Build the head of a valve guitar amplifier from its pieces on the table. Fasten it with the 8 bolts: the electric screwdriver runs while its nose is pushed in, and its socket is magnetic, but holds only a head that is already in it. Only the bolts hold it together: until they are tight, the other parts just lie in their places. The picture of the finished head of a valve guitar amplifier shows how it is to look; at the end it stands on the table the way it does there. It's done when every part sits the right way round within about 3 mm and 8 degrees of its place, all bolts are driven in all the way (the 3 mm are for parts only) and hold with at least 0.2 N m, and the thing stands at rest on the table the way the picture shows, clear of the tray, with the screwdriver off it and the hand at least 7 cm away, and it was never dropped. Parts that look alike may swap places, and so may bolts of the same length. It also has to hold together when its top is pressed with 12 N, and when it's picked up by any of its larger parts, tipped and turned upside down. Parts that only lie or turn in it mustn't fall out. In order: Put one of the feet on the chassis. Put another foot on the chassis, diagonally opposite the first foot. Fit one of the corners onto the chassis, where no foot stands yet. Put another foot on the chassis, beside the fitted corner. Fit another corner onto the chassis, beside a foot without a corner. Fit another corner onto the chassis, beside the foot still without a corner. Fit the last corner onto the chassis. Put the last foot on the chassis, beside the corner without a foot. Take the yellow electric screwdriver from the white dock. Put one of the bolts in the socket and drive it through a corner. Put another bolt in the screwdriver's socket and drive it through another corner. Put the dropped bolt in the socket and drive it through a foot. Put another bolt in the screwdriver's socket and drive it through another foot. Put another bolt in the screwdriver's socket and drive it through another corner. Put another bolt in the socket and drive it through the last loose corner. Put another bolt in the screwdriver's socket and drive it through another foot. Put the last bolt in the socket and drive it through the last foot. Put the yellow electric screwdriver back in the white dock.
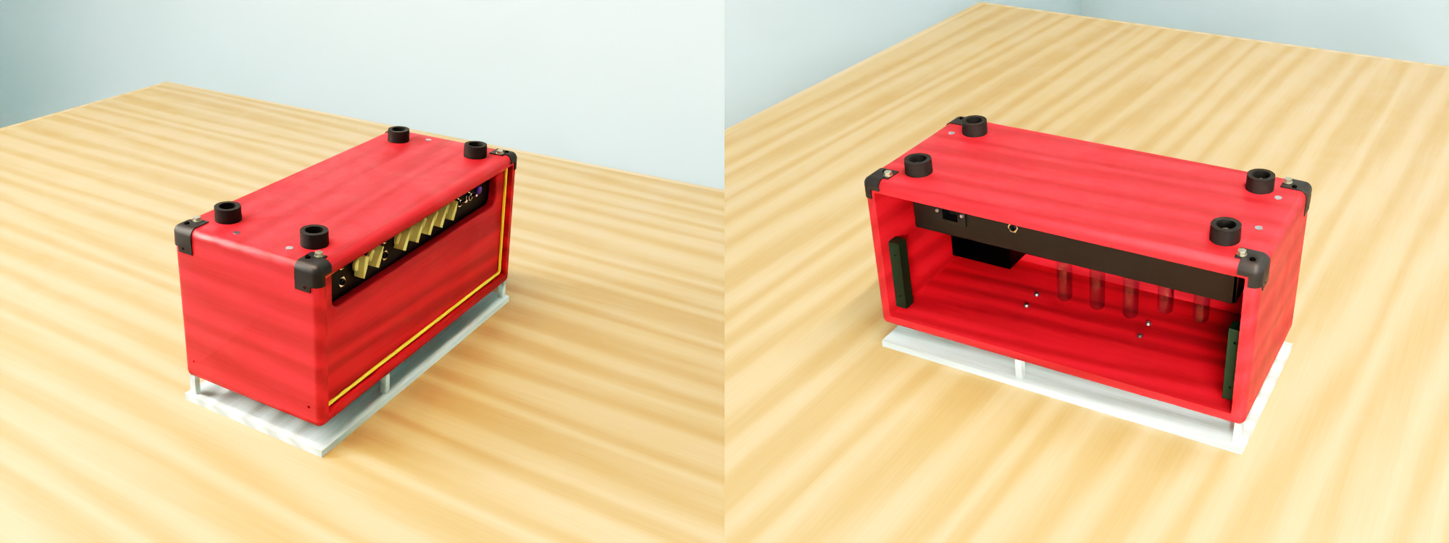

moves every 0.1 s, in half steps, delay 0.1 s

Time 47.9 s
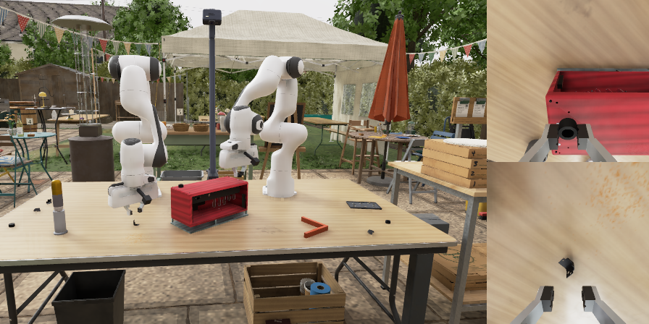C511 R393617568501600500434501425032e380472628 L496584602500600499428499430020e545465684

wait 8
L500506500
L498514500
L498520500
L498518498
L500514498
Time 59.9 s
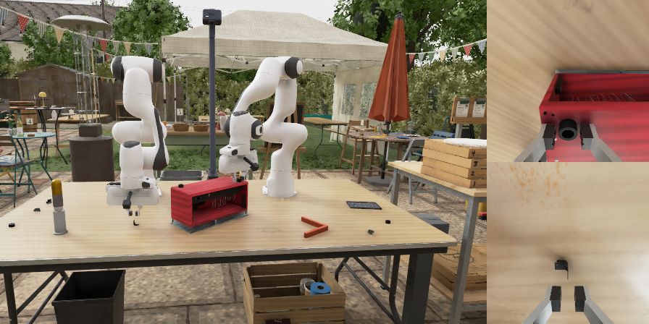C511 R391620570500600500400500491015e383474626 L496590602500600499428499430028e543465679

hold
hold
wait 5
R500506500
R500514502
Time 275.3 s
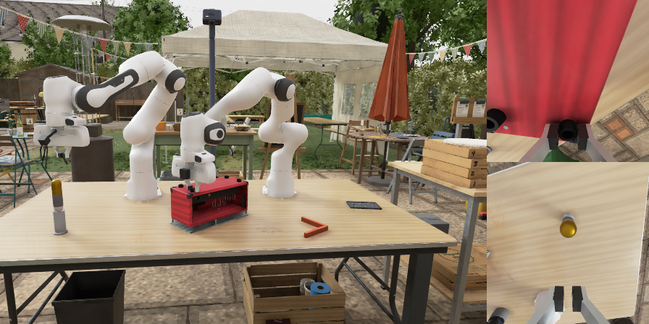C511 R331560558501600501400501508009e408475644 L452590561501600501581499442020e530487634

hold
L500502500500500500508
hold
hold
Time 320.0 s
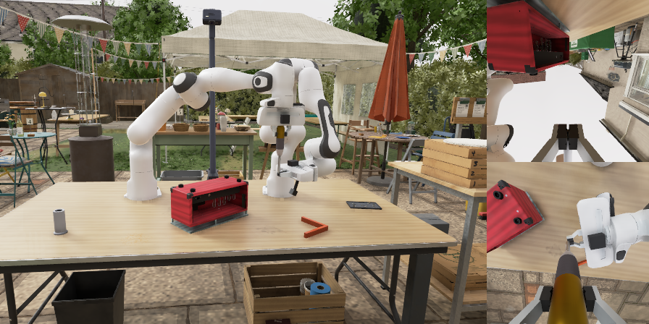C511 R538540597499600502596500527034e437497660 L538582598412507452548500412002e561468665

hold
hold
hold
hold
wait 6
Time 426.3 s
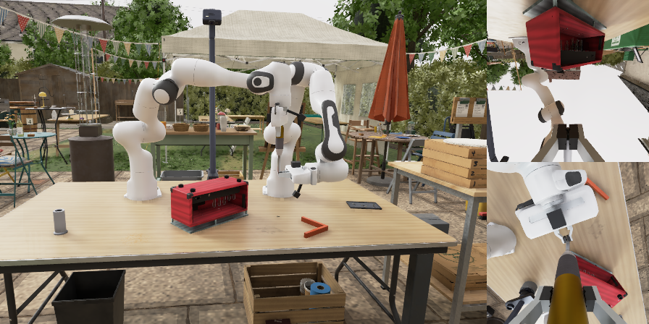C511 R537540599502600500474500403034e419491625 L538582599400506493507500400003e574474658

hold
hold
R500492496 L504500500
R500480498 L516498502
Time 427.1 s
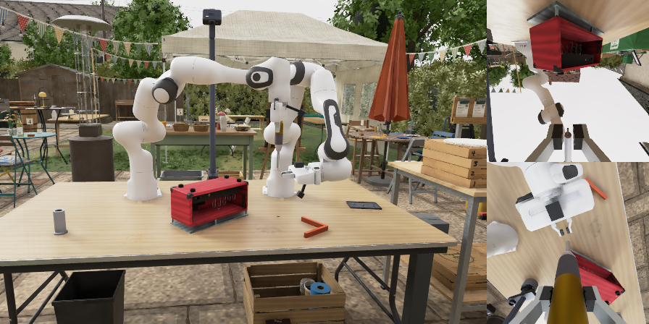C511 R535534598502600500474501403034e417489625 L542583599401511493507500400012e574473659

R410488453500514500500 L500534500513494445500
R402496452500516500500 L498532500514494439500
R402500452500518502500e431456528 L498532500516492437503
R404502449500520502500 L498532500514490437500
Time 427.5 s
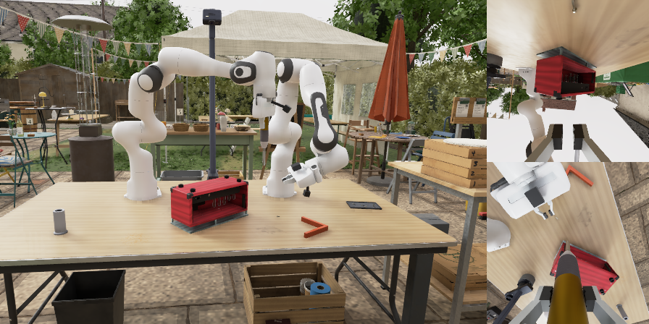C511 R517531589503600500466501406034e403478629 L543591599411546493512507401012e561468665

R407504447502520500500 L498532502512490437500
R408506449500518500500 L498532502512490437497
R408508449500520502500 L498532504512488437500
R406508449500520502500 L500532504510486437500
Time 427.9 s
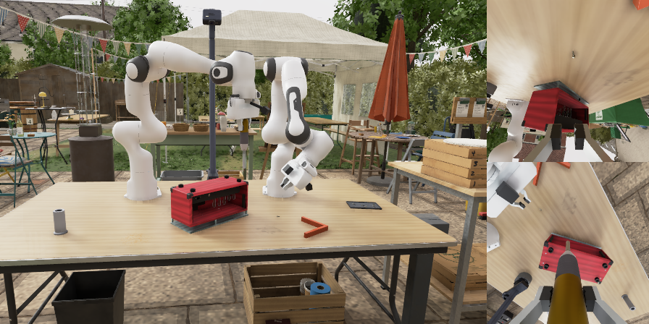C511 R497533578503600500452501412034e392471637 L543597600441580494523510403015e548466674

R412508451500518500500 L502530502506488440500
R429506463500514500500 L500528502503490452500
R442504472500512502500 L498528504504492460500e494504479
R448504475498510502500 L498528502503494466500
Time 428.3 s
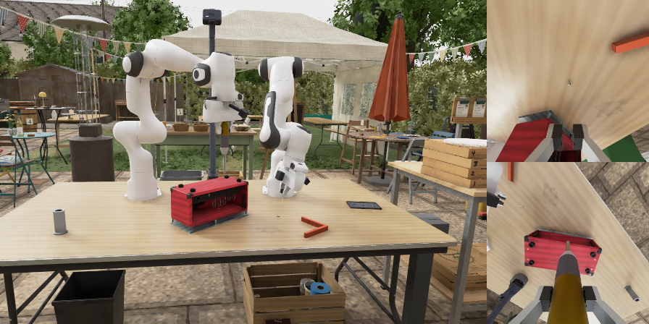C511 R479535568503600500441502419034e388468646 L544604600478597496536504407012e543466674

R448504473498510500500 L496532502500496478503
R450504475500510500500 L496536500
R448504473500510502500 L494540499e566516442
R450504473500508502500 L496544500e548520440
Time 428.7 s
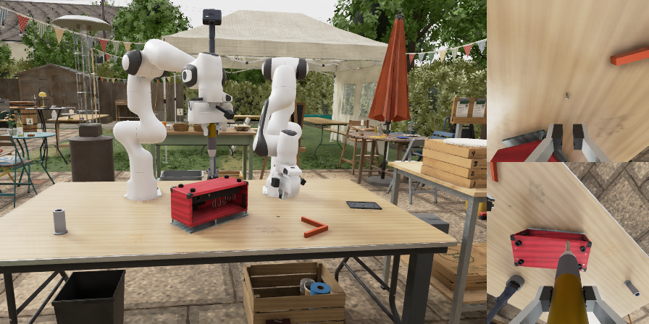C511 R468536563502600499435501424034e386466650 L543610600495600497539499408012e549467666

R439510468500508500500 L498546502500502502503
R431518465500508500500 L500544500500500500503
R445526471500506500500 L500534500500500500497
R470532481500504500500 L500520502
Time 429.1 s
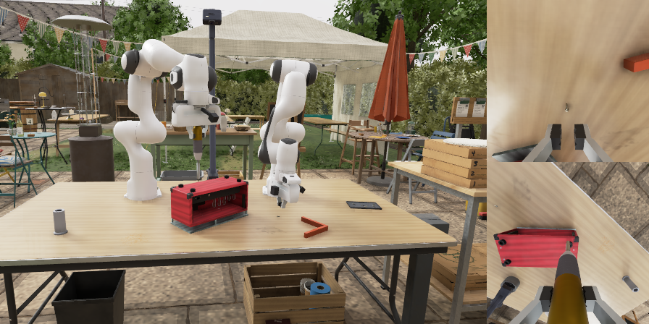C511 R455539556502600499431501428034e385466652 L543619600494600497539499408015e556472654

R489528493 L502510502
R500518500 L500506500e489502493
R502510504
R501506506
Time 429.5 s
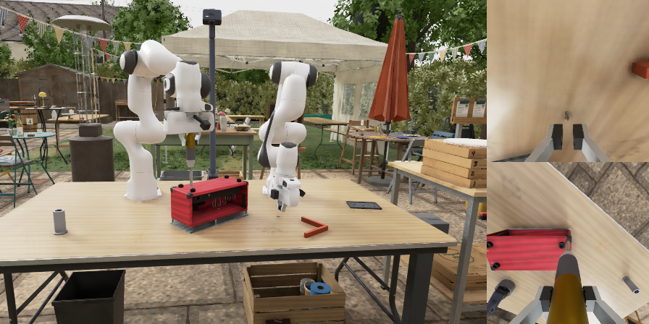C511 R451545553502600499429501429034e384466651 L543622600494600497539499408012e555474650

L502500500500500500503
L500500500
L500500500500500500497
L500500502500500500497
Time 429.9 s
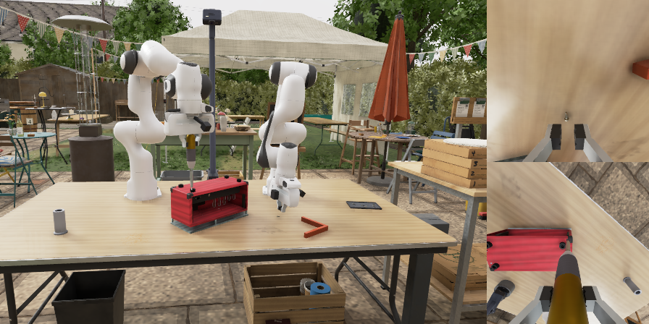C511 R451546554502600499429501429034e384466651 L543622600494600497539499408015e554474649

hold
L500500500
hold
hold
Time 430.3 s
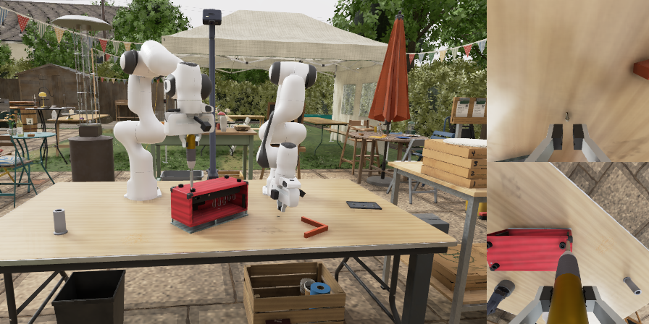C511 R451546554502600499429501429034e384466651 L543622601494600497539499408012e554474649

hold
hold
L500500500500500500503
hold
hold
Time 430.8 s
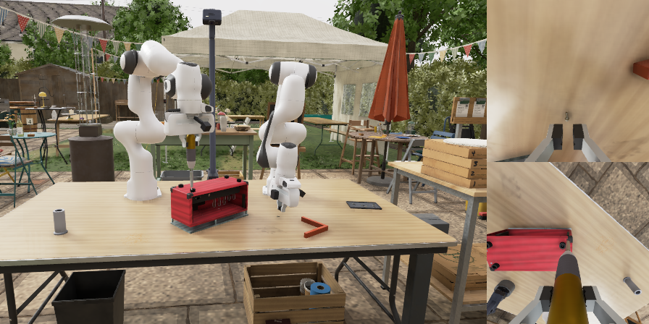C511 R451546554502600499429501429034e384466651 L543622601494600497539499408012e554474649

L500500500500500500497
hold
hold
hold
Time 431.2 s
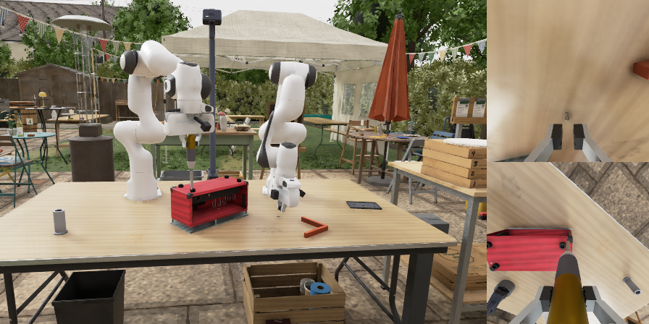C511 R451546554502600499429501429034e384466651 L543622601494600497539499408012e554474649

hold
hold
hold
L500500500500500500503
hold
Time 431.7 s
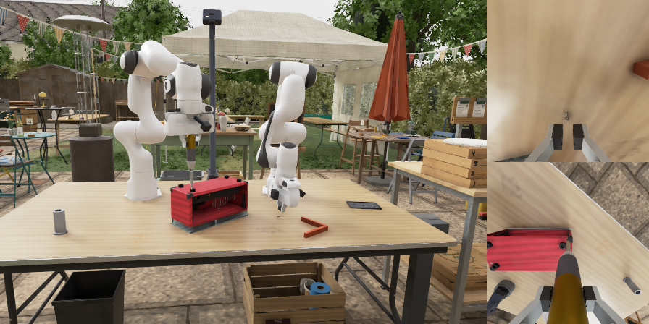C511 R451546554502600499429501429034e384466651 L543622601494600497539499408012e554474649

hold
L500500500500500500497
hold
hold
hold
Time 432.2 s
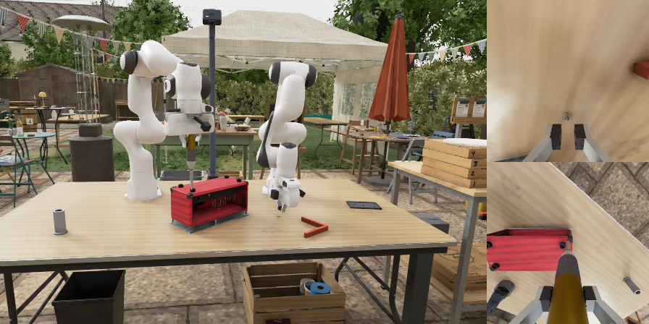C511 R451546554502600499429501429034e384466651 L543622601494600497539499408012e554474649

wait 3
L500498500500500500503
hold
L500500500
L500502500500500500497
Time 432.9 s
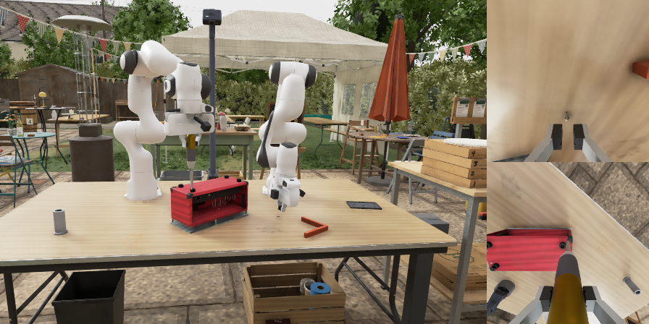C511 R451546554502600499429501429034e384466651 L543622601494600497539499408015e554474650

L500500500500500500497
hold
hold
hold
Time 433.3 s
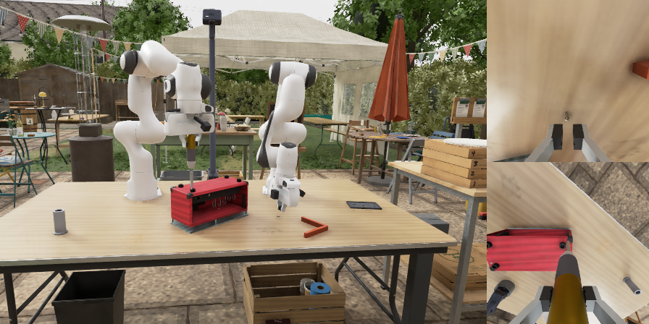C511 R451546554502600499429501429034e384466651 L543622601494600497539499408012e554474650

hold
hold
L500500500500500500503
hold
hold
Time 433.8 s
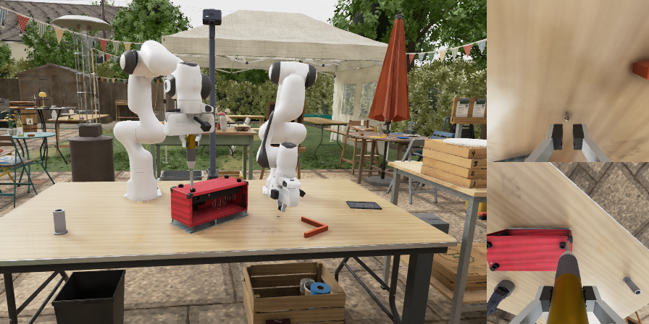C511 R451546554502600499429501429034e384466651 L543622601494600497539499408015e554474650

L500500500500500500497
hold
hold
hold
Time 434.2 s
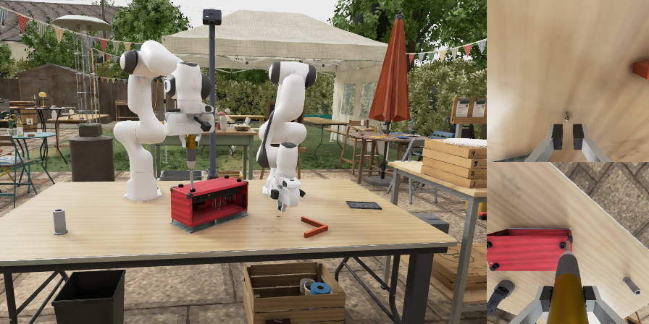C511 R451546554502600499429501429034e384466651 L543622601494600497539499408012e554474650

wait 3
L500500500500500500503
hold
hold
L500500500500500500497
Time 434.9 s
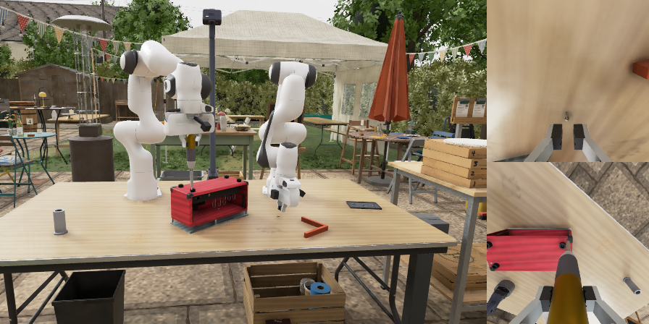C511 R451546554502600499429501429034e384466651 L543622601494600497539499408015e554474650

hold
hold
L500500500500500500496
L500500500500500500508
hold
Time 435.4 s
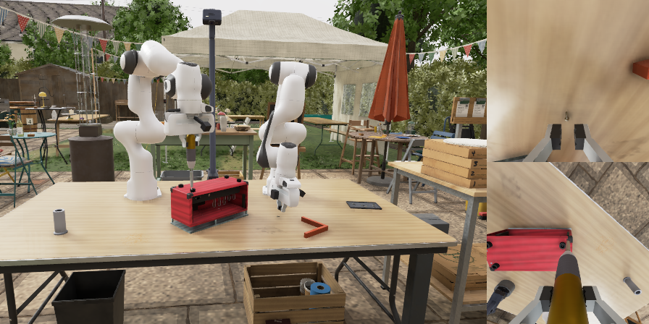C511 R451546554502600499429501429034e384466651 L543622601494600497539499408014e554474650

hold
L500500500500500500497
hold
hold
hold
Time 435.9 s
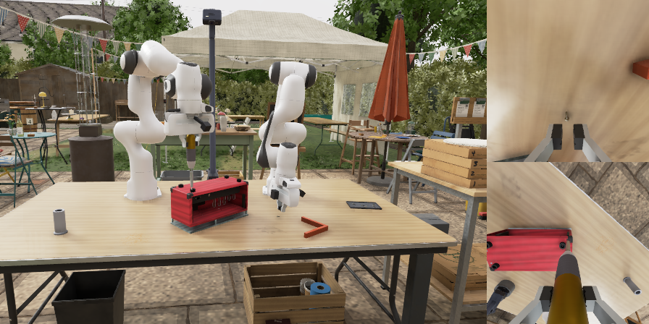C511 R451546554502600499429501429034e384466651 L543622601494600497539499408009e554474650

hold
hold
hold
hold
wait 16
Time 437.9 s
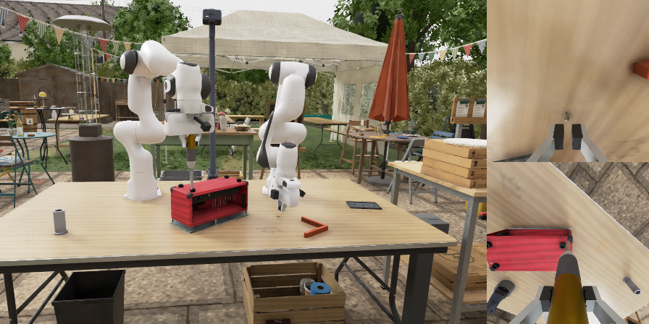C511 R451546554502600499429501429034e384466651 L543622601494600497539499408009e554474650

hold
hold
hold
hold
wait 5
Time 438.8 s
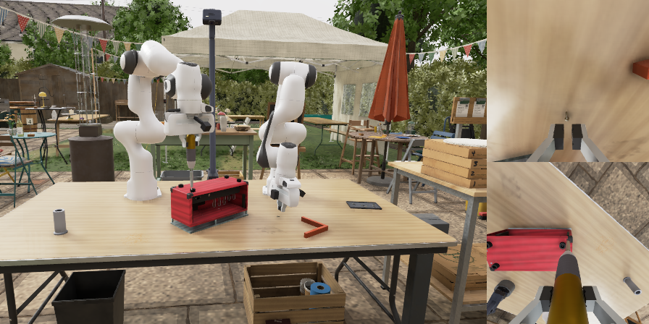C511 R451546554502600499429501429034e384466651 L543622601494600497539499408009e554474650

hold
hold
hold
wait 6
R500502500
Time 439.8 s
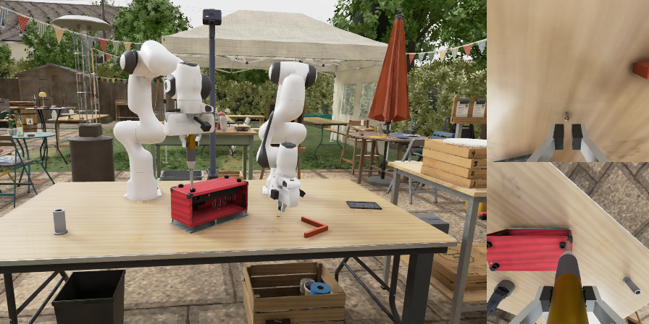C511 R451546554502600499429501429034e384466651 L543622601494600497539499408009e554474650

R500504502
R502508504
R504510504
R502510502
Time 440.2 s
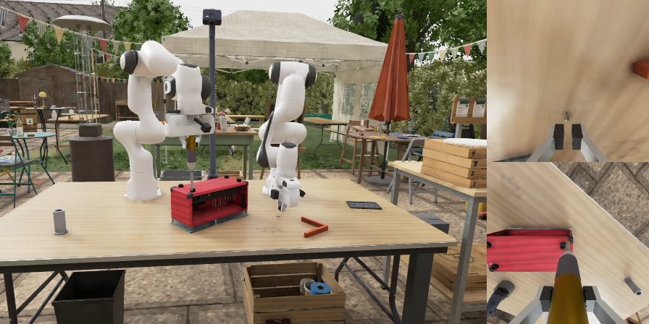C511 R452548555502600499429501429034e384466651 L543622601494600497539499408009e554474650

R500506502
R500504500
R500504500
R500504500
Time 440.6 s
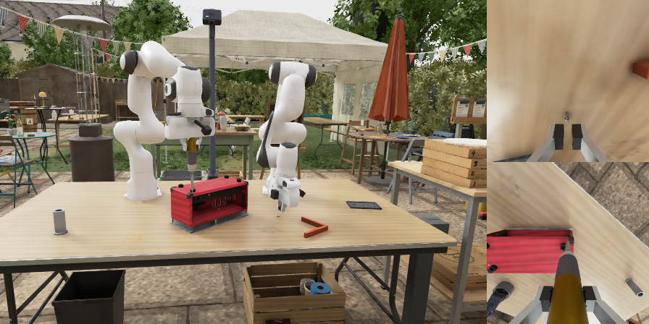C511 R452549555502600499429501429034e384466650 L543622601494600497539499408009e554474650

hold
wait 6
R498502500
R498498500
R498496500
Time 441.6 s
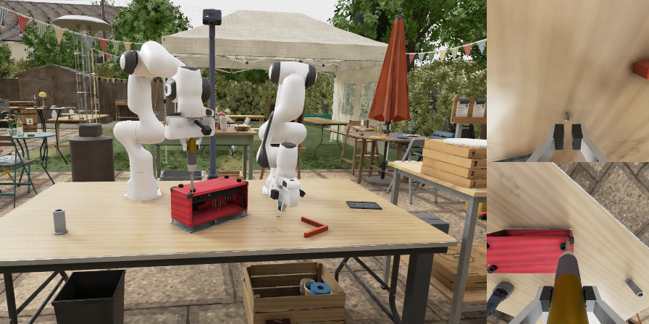C511 R452549555502600499430501429034e384466650 L543622601494600497539499408009e554474650

R498496498
R498498498
R498502498
R498504500
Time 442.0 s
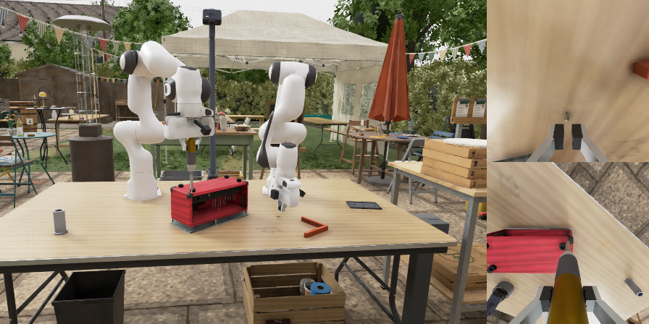C511 R451549555502600499429501429034e384466650 L543622601494600497539499408009e554474650

hold
R500500500
hold
hold
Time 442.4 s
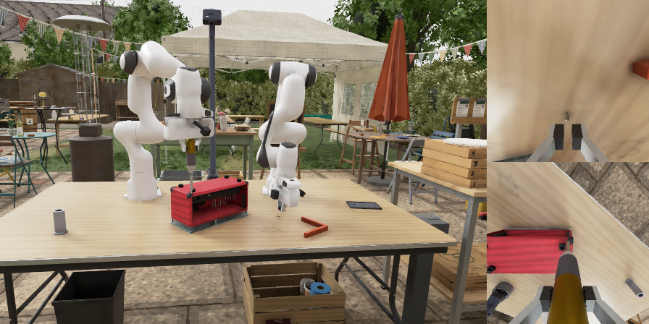C511 R451550555502600499429501429034e384466650 L543622601494600497539499408009e554474650

hold
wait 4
R502496502
hold
hold
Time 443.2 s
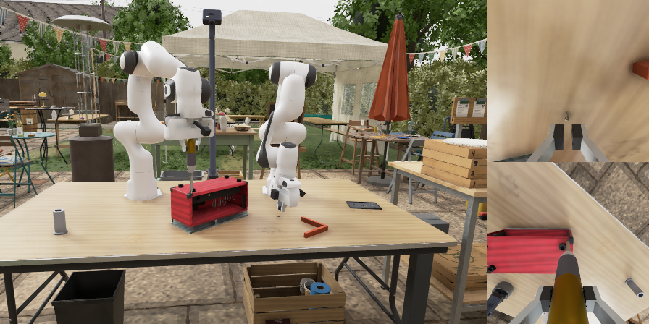C511 R451550555502600499429501429034e384466650 L543622601494600497539499408009e554474650

hold
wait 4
R500500500
R500506500
R500510500
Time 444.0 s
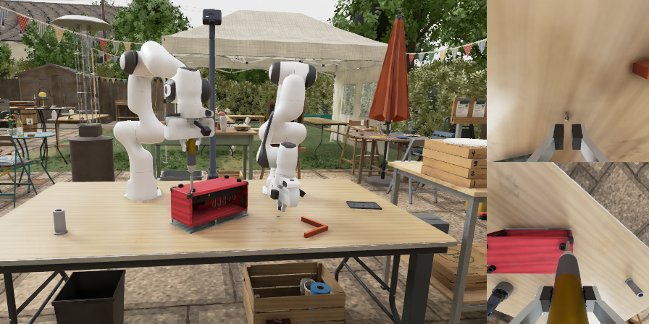C511 R451550555502600499429501429034e384466650 L543622601494600497539499408009e554474650

R500512500
R500512500
hold
hold
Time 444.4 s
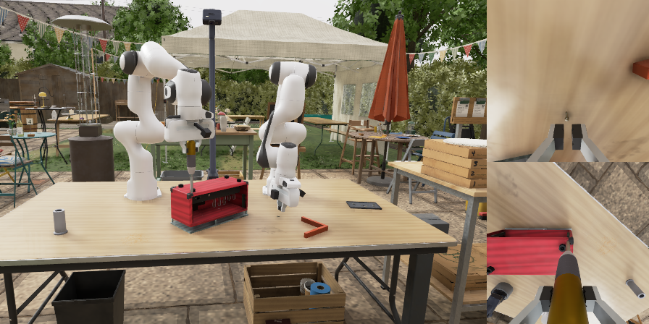C511 R451552555502600499429501429034e384466649 L543622601494600497539499408009e554474650

R500508500
R500510500
hold
R500510500
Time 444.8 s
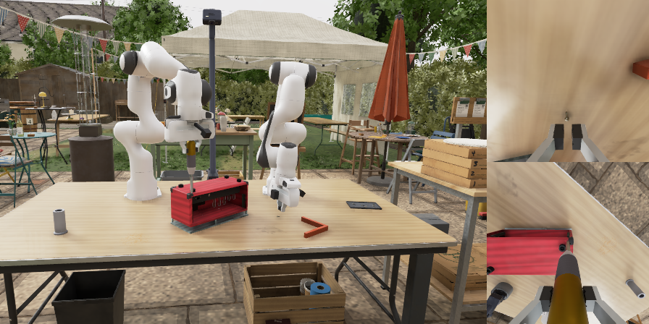C511 R451552555502600499430501429034e384466649 L543622601494600497539499408009e554474650

hold
R500510502
R500510502
hold
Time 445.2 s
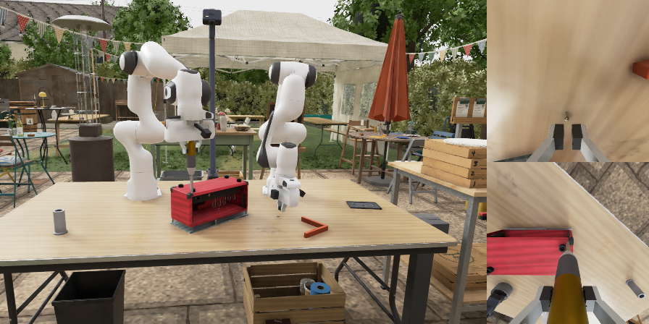C511 R451552555502600499429501429034e384466649 L543622601494600497539499408009e554474650

hold
hold
hold
R500510500
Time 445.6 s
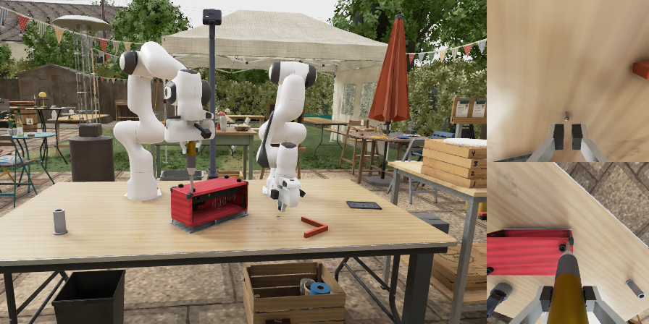C511 R451552555502600499430500429034e384466649 L543622601494600497539499408009e554474650

L498510500
L496520500
L494524499500500498500
L496520498
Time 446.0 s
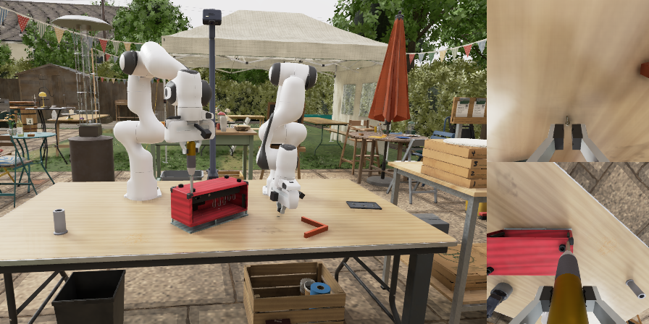C511 R452552555501600499430501429034e384466649 L542625601494600497539499408009e554475647

L496516500
L498512500
L498506500
R500510500
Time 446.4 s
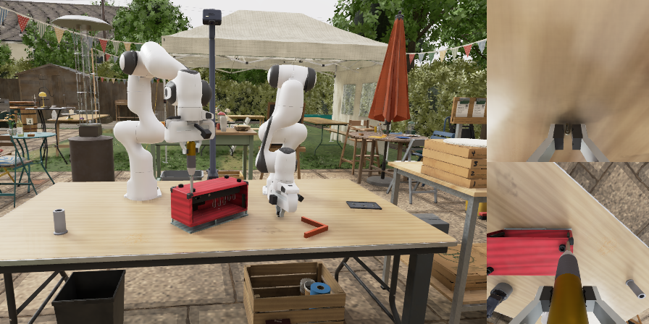C511 R452552555501600499430501429034e384466649 L542628600495600497539499408009e552478642

hold
L500500500
hold
hold
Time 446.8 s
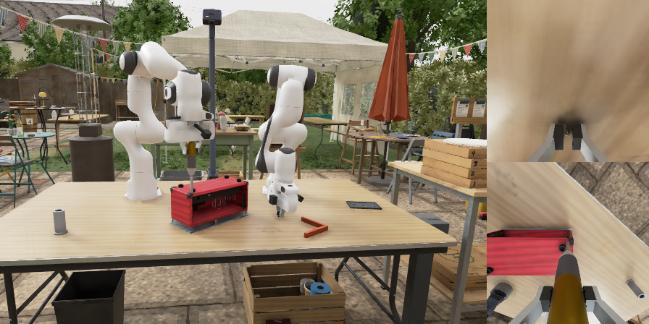C511 R452553555501600499430501429034e384466649 L542628600495600497539499408009e552478642

R498510500
L500502502
L500504502498500500500e492502495
hold
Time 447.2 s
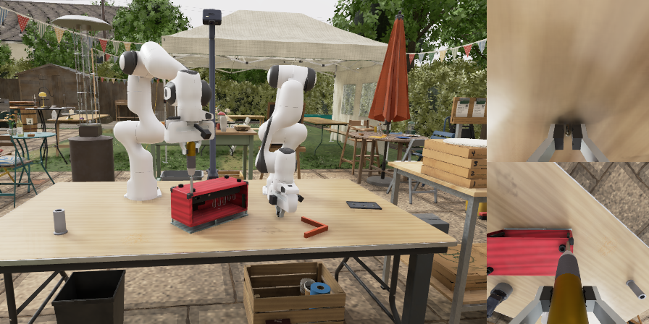C511 R451553555502600500430501429034e384466649 L542628601495600497539499408009e552478642

L500502500500500500500
L500502500
R500510502 L500504500
hold
